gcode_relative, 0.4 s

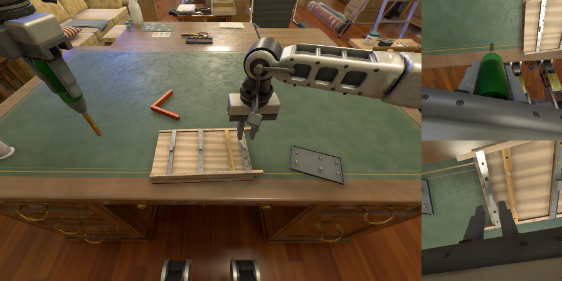R 442 -99 98, 0 0 -100, -4 100 0, 24. L 417 286 262, 0 0 -100, -31 -95 0, 38. Base. Head 0 50. Camera 117 0 459, 64 0 -77, 0 -100 0

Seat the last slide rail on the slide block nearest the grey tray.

T1 G91 G1 X0.8 Y-1.0 Z-13.8
T2 G91 G1 X0.0 Y0.0 Z0.0 A0.0 B0.0 C0.0 S0.0
